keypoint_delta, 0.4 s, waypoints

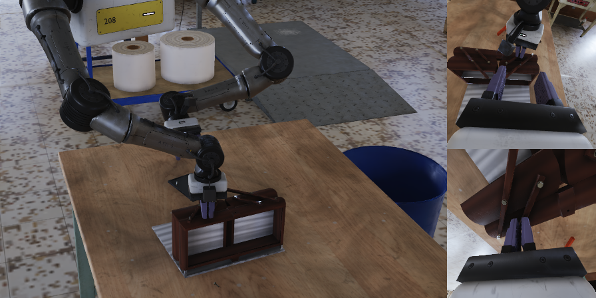R -20 995 1547, 0 100 0, 99 0 15, 6. L -74 900 1702, 31 36 -88, -94 0 -34, 54. Base. Camera 1174, 1 46 89, 100 -2 0

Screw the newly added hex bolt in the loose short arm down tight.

R501501499512500519488500482 L500500500 B500500500
